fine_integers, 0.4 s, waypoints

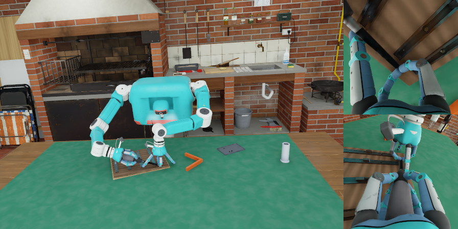R 541 -91 825, -14 91 -39, 88 -6 -47, 22, tips 0 -17 123, 16 0 122, 0 19 122, -19 0 123. L 520 40 774, 3 -9 -100, -92 -38 0, 0, tips 0 5 111, 91 0 113, 0 -6 111, -89 0 115. Base. Camera 1813 334 1543, -93 -14 -33, -13 99 -7
54107,-9077,82548,-16692,-11317,-5691,2240,0,-1684,12253,1628,0,12247,0,1896,12228,-1874,0,12288,51971,3968,77418,25657,-17125,1160,0,0,497,11089,9068,0,11339,0,-603,11106,-8874,0,11485,0,0,0

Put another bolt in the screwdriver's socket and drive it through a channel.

54236,-8826,82544,-17054,-10724,-5227,763,100,518,11054,-1372,-300,10247,600,-903,10528,844,-300,10659,51970,3979,77339,25654,-17132,1159,0,0,205,10888,9004,0,11339,0,-348,10899,-9069,0,11304,-25,7,0
